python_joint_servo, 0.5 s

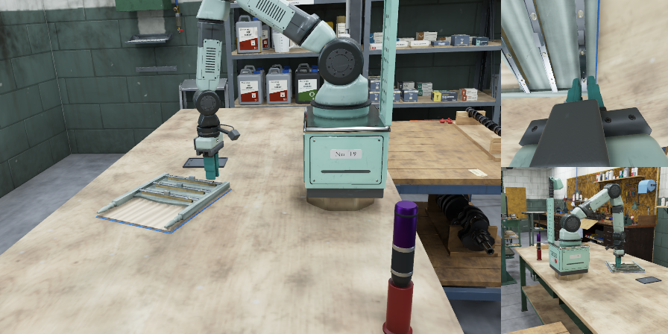R joints 6 49 4 124 -24 8 32, 377 -49 814, 0 0 -100, -21 -98 0, 16. Camera 81 1213 1284, 13 -93 -33, -99 -12 -5
arm.servo_j([0.110, 0.852, 0.071, 2.164, -0.421, 0.139, 0.563])
arm.gripper.move(0.016)

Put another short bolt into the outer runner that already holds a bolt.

arm.servo_j([0.096, 0.876, 0.058, 2.156, -0.403, 0.120, 0.584])
arm.gripper.move(0.014)
